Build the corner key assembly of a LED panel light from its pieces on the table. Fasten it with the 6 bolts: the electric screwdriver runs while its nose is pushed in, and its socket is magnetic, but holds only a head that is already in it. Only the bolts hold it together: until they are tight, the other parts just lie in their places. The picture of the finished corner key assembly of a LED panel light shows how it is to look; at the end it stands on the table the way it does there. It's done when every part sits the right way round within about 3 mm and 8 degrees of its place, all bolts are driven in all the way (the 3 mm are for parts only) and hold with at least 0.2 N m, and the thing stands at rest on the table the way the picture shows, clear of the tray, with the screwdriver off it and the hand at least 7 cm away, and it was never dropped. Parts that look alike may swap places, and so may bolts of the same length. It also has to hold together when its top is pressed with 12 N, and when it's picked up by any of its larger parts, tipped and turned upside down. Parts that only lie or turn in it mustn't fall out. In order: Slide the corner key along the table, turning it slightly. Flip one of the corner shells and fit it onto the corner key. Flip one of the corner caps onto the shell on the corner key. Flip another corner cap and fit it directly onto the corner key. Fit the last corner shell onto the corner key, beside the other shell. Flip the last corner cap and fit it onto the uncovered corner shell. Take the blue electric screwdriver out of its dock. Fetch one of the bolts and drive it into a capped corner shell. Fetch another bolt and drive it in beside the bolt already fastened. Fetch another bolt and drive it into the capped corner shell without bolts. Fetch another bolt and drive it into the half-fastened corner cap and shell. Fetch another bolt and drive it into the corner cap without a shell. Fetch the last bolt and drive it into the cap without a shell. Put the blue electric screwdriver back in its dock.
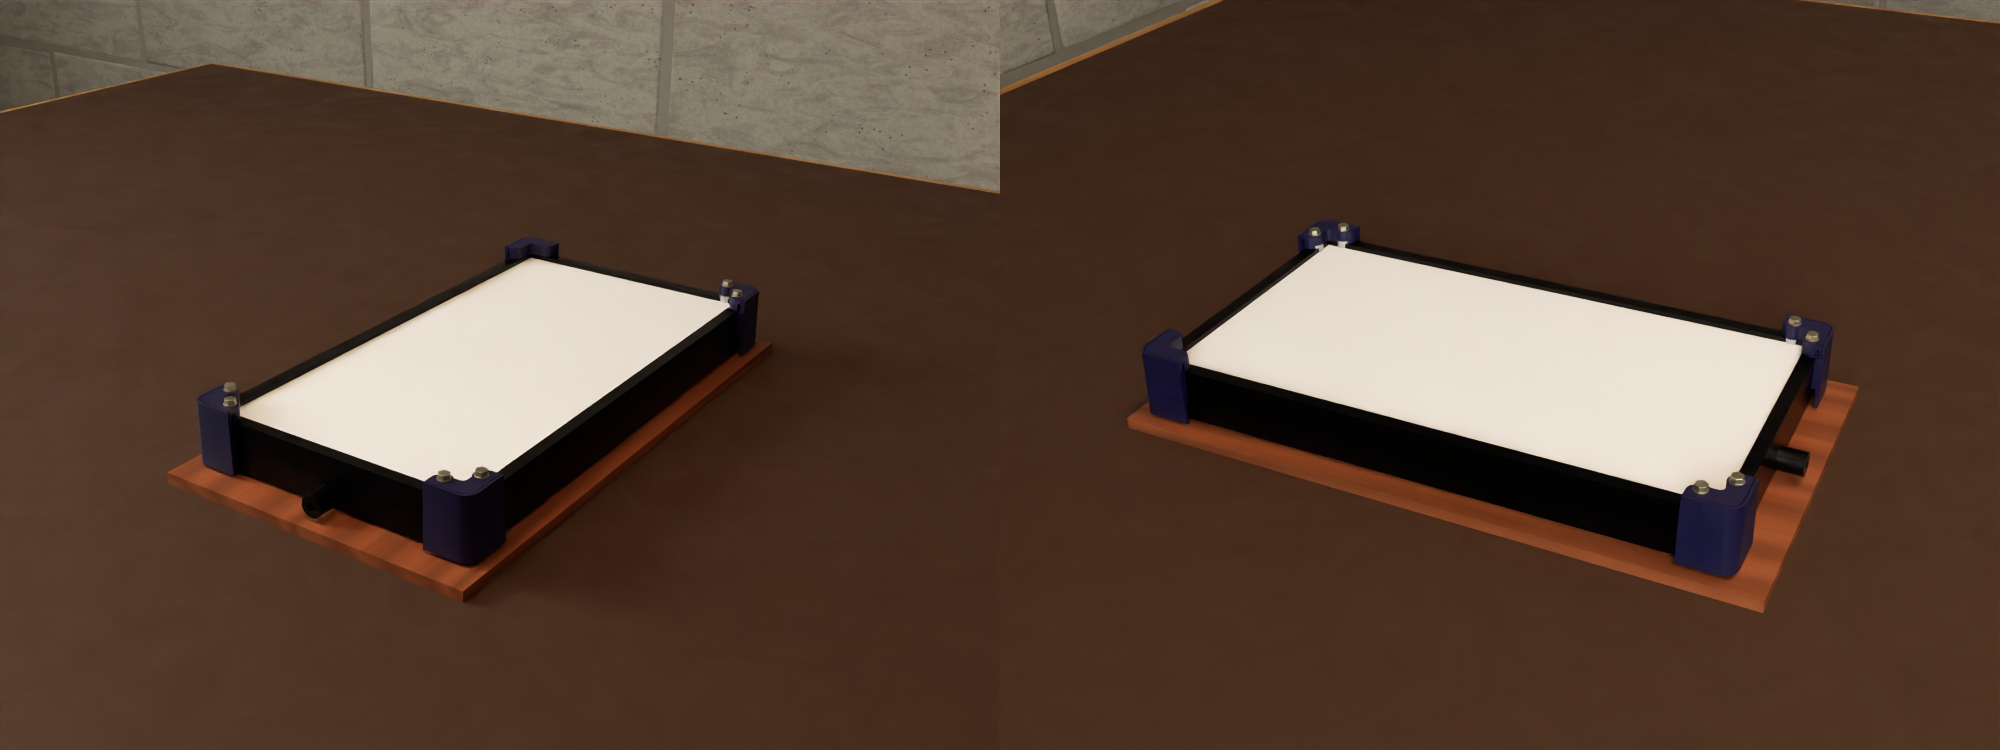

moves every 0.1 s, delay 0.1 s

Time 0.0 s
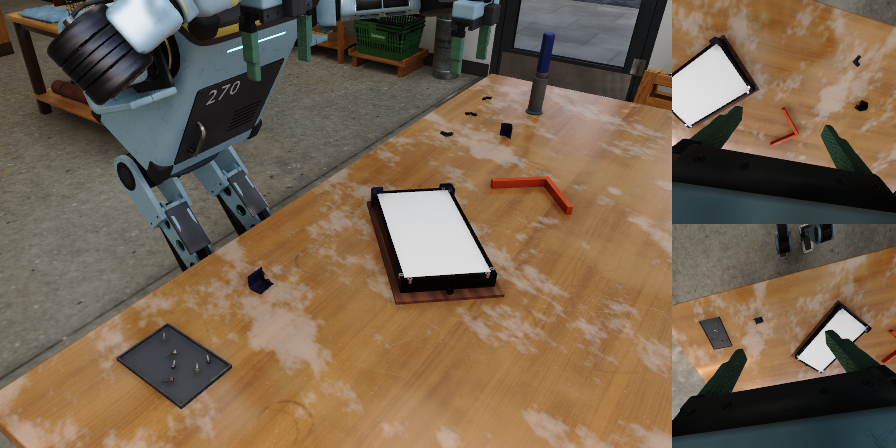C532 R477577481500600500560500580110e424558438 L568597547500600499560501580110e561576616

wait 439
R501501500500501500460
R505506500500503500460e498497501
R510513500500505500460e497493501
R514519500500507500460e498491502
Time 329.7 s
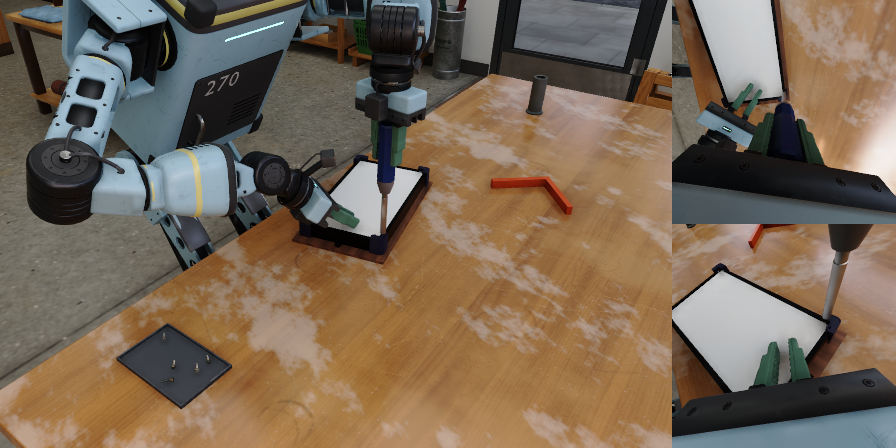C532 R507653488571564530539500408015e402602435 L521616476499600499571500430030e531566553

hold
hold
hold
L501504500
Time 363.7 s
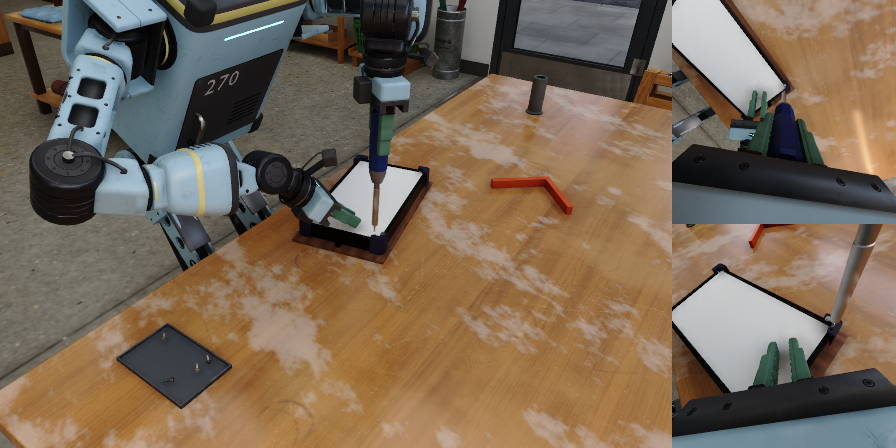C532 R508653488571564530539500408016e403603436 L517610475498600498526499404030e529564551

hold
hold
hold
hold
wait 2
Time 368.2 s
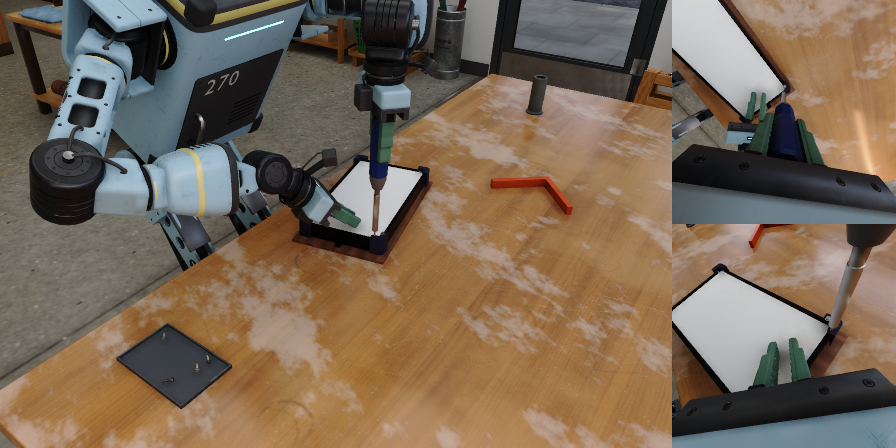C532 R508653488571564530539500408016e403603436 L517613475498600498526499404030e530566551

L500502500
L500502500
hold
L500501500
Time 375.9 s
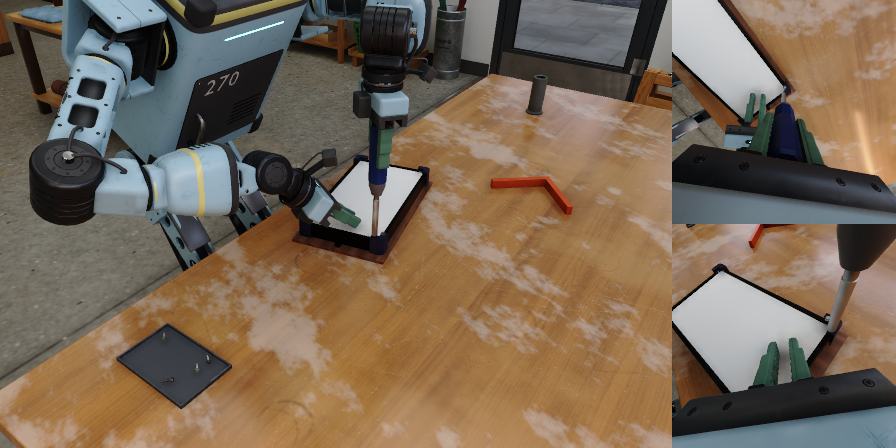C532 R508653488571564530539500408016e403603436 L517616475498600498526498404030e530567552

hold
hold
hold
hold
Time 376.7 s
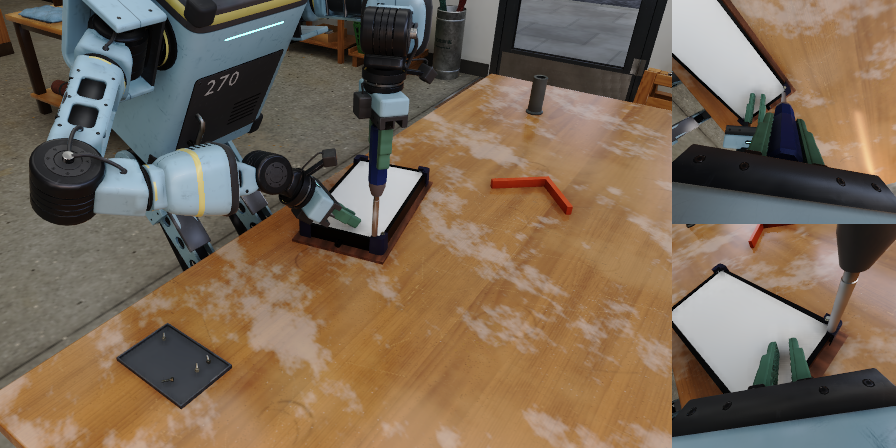C532 R508653488571564530539500408016e403603436 L517616475498600498526498404030e530567552

hold
hold
L500503500
hold
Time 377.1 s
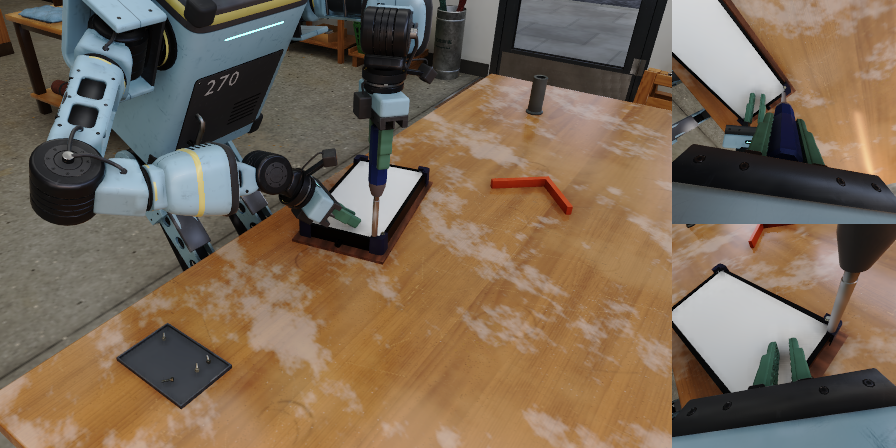C532 R508653488571564530539500408016e403603436 L517616475498600498527498404030e530567552

hold
hold
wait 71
L501500500
L501496500
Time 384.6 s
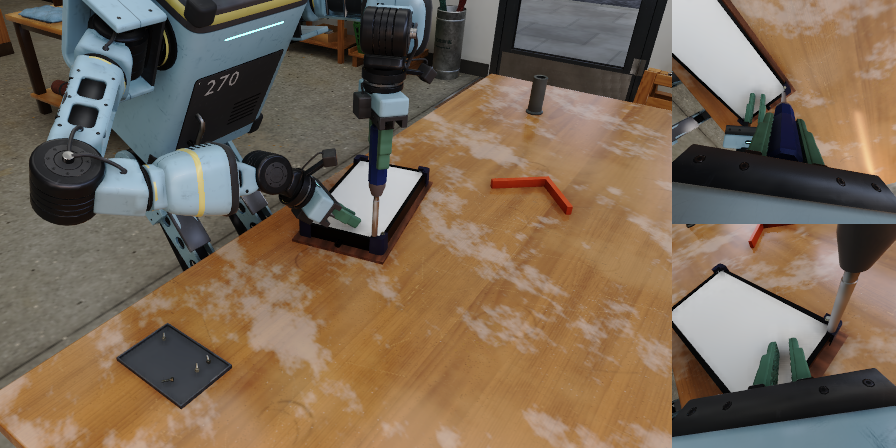C532 R508653488571564530539500408016e403603436 L517616475498600498526498404030e530567552

L501491500
L500485500
L500480500
L500479500
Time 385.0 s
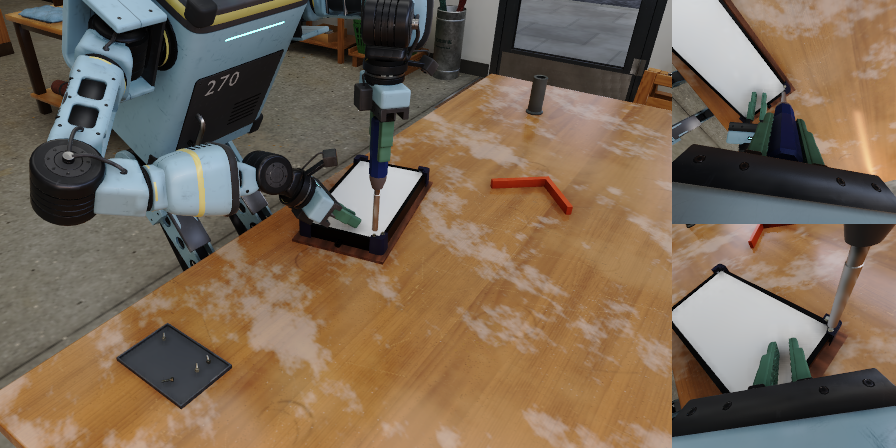C532 R508653488571564530539500408016e403603436 L517610475498600498526499404030e530565552

R499497500 L500483500
R499489499e501491497 L500488499
R496482493499500502500 L500493500
R489480486499501504500
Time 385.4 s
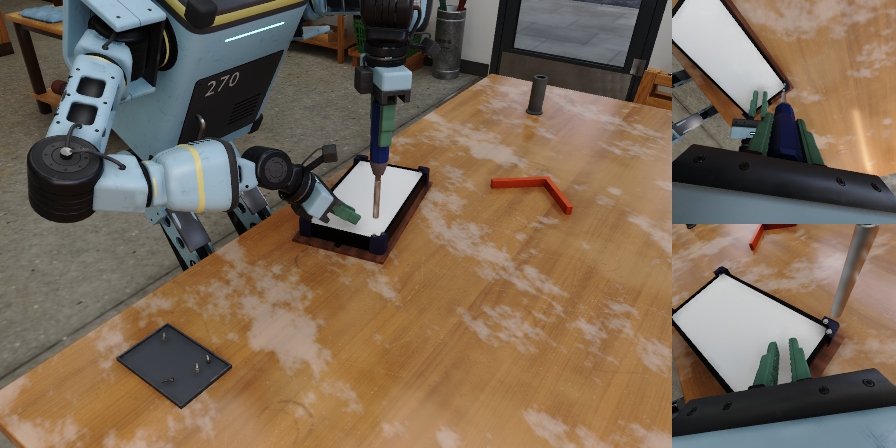C532 R508650488570565530539500408016e403601435 L517605475498600498526499404030e529562551

R481485475499501507500
R475493465498501510503
R471499459497502511500e473478499
R469502458497502511500
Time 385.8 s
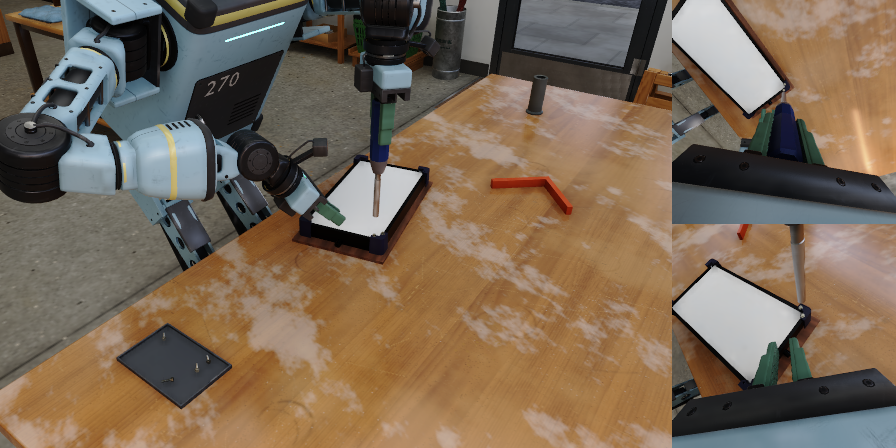C532 R497645473561575526537502407019e392589433 L517605475498600498526499404030e529562551

R468502457497502512495
R468503457497502512500
R468502456496502512500
R468502456496502512500
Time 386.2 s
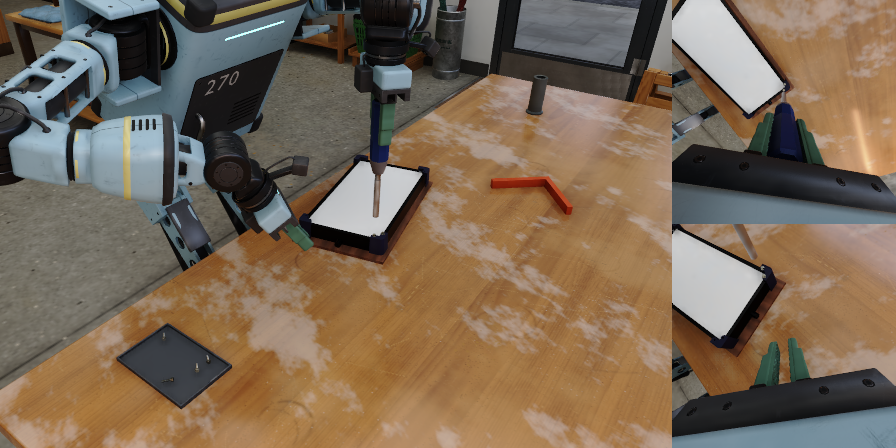C532 R484646456549584521534504406014e383585434 L517605475498600498526499404030e529562551

R468502456496503512500
R468502456496503511500
R468502456496502511500e490492502
R469501457496502512500 Le499498500
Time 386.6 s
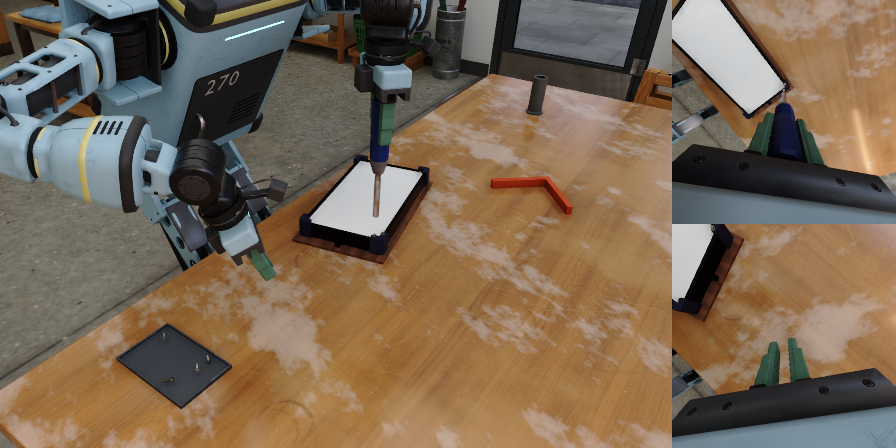C532 R470647437535593515529504405014e376583436 L517605475498600498526499404030e529562551

R468500456496503512500
R467500457496503511500e496496502
R468501457495503511500
R468503457495503512500 L500500500
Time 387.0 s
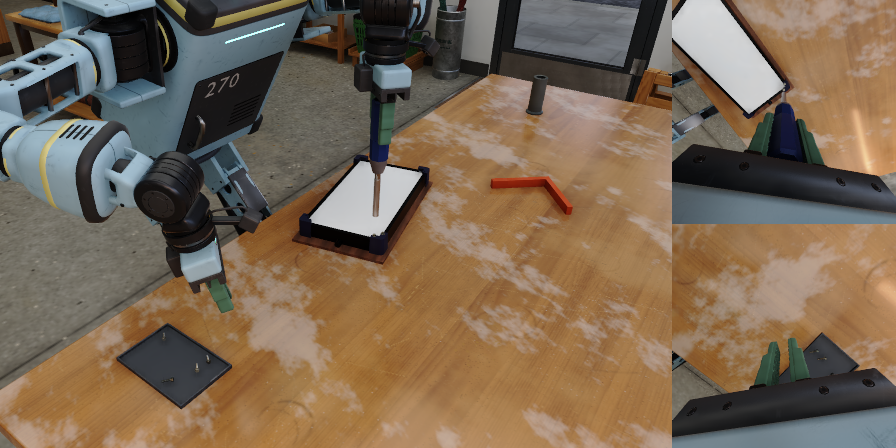C532 R454647415517598507524503403014e373580437 L517604475498600498526498404030e528560552

R470505460496502511500
R475504465496502509500
R480505473496502507500
R486506480497501505500
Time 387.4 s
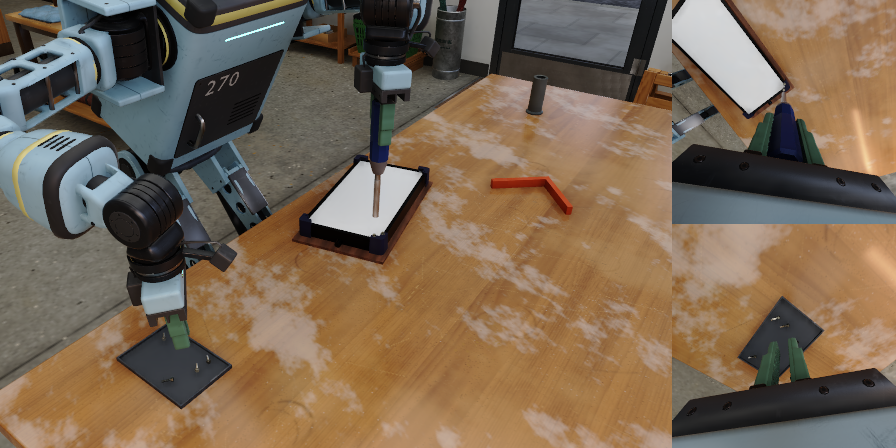C532 R442649400503600502521501402014e374581436 L517605475498600498526499404030e528561552

R491507488498501504500
R495508494
R498508497
R499506499
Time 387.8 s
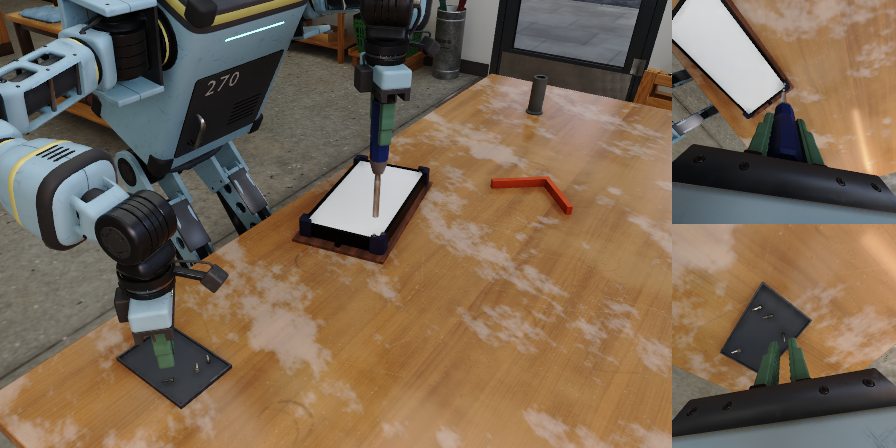C532 R439652397500600500520500402014e375582436 L517605475498600498526499404030e528561552

R500504500
R500503500
hold
hold
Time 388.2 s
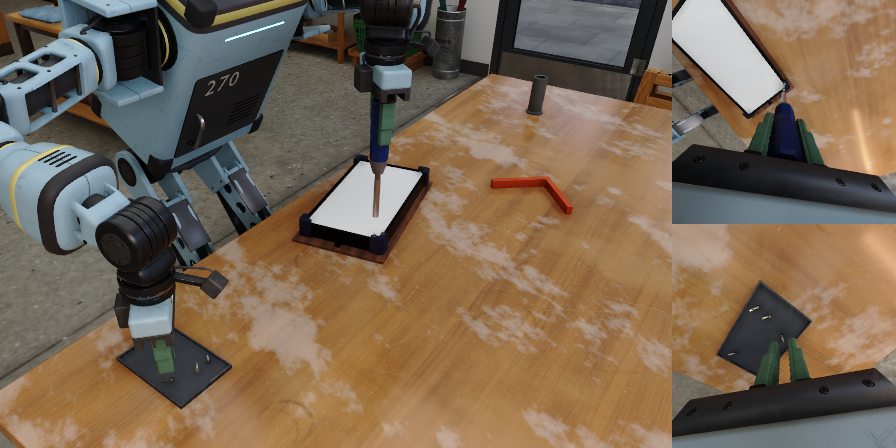C532 R439654396500600500520500402014e375582436 L517605475498600498526499404030e528561552

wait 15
R500502501
R500506501500503500500
R500511502500505500500
R500514502500504500500
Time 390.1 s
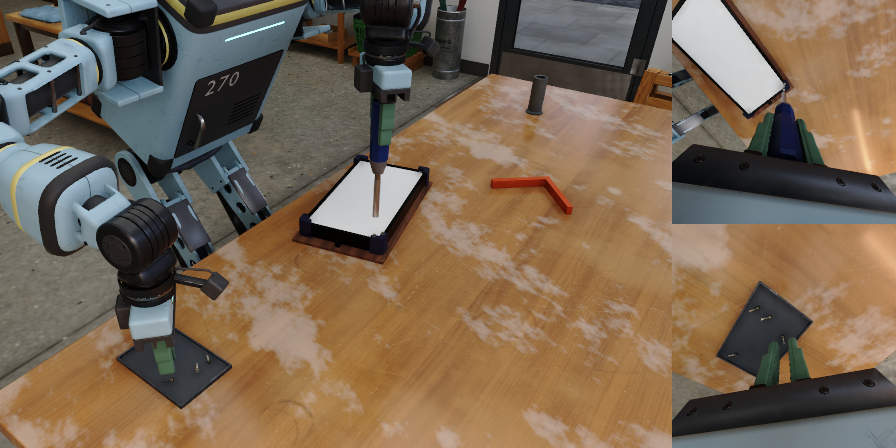C532 R439655397500600500518500402014e375582436 L517605475498600498526499404030e528561552

R500514502500503500500
R500510501
R500508500
R500506500e503498499
